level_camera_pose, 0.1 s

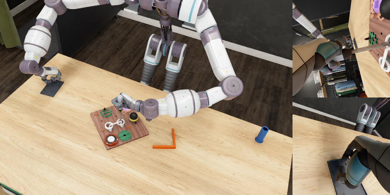R -549 1367 1419, -2 99 11, 83 -5 55, 3, tips 24 41 133, 27 75 135, 9 55 93. L -143 1216 1070, -92 32 -23, 28 13 -95, 0, tips 84 -118 98, 31 -42 81, 7 -44 71. Base. Camera 2149, 4 72 69, 100 -5 0
R363842605498599511583495555003t500500500i500500500m500500500 L464804518408532477528513405000t500500500i500500500m500500500 B500500500

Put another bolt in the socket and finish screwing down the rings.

R362845606498599512580494560003t500501500 L464806517408533477528513405000i500497497m501496497
